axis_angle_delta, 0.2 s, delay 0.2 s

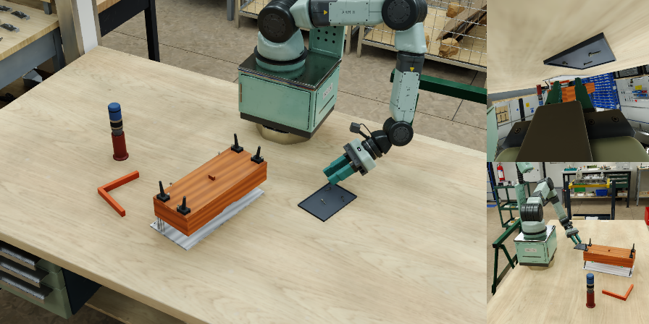R 231 246 54, 57 -62 -54, 73 68 0, 28. Camera 1664 733 1239, -70 -38 -61, -47 88 0

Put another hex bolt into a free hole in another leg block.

position: -0.2 0.3 -0.6; rotation: -0.04 -0.03 1.00 13.3; gripper: 2.9
